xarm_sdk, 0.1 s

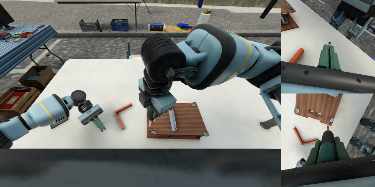R 329 -42 295, 1 -1 -100, -87 -50 0, 33. L 333 195 93, -65 -66 -39, -70 71 -3, 2. Base. Camera 154 0 613, 62 0 -78, 0 -100 0
right.set_servo_cartesian([328.6, -42.2, 295.1, -179.8, -1.0, -60.0])
right.set_gripper_position(252)
left.set_servo_cartesian([332.6, 195.4, 93.0, -175.8, -67.0, -139.0])
left.set_gripper_position(16)
base.move(0.0, 0.0, 0.0)

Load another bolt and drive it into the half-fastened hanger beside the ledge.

right.set_servo_cartesian([304.6, 1.8, 299.1, -180.0, -0.8, -59.9])
right.set_gripper_position(0)
left.set_servo_cartesian([315.0, 145.8, 99.4, -176.6, -74.8, -137.8])
left.set_gripper_position(26)
base.move(-0.1, 0.2, 0.0)
